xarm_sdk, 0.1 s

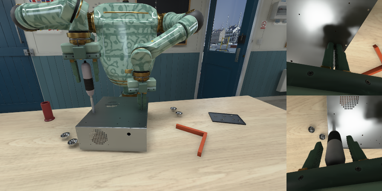R 478 -166 254, -10 0 -99, -3 100 1, 54. L 460 33 118, 0 0 -100, -1 100 0, 6. Base. Camera 981 -32 364, -93 13 -35, 14 99 -1
right.set_servo_cartesian([477.9, -166.4, 254.3, 179.6, -6.0, -178.4])
right.set_gripper_position(414)
left.set_servo_cartesian([459.9, 32.7, 117.6, -179.8, 0.1, -179.4])
left.set_gripper_position(47)
base.move(0.0, 0.0, 0.0)

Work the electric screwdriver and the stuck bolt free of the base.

right.set_servo_cartesian([478.7, -165.8, 253.8, 179.6, -6.1, -178.3])
left.set_servo_cartesian([459.7, 35.2, 109.1, -180.1, 0.1, -179.4])
left.set_gripper_position(25)
base.move(0.0, -0.2, 0.0)
